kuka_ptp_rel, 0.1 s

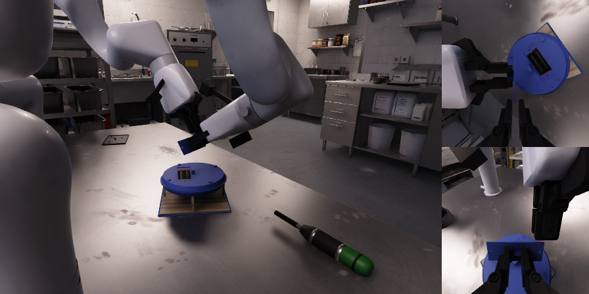R joints 30 11 -16 127 62 75 44, 412 -44 164, -36 76 -54, 91 42 -2, 17. L joints 43 -10 -5 144 39 21 -150, 428 23 194, 23 -48 -85, -36 77 -53, 10. Camera 101 -587 343, 54 79 -30, 83 -56 1

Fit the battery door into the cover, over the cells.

R: PTP_REL {A1 -0.07, A2 0.12, A3 -0.11, A4 -0.61, A5 -0.88, A6 0.38, A7 0.41}
R: GRIP(0.1)
L: PTP_REL {A1 -2.24, A2 -2.08, A3 1.47, A4 1.95, A5 -3.45, A6 -0.71, A7 5.88}
L: GRIP(10.0)
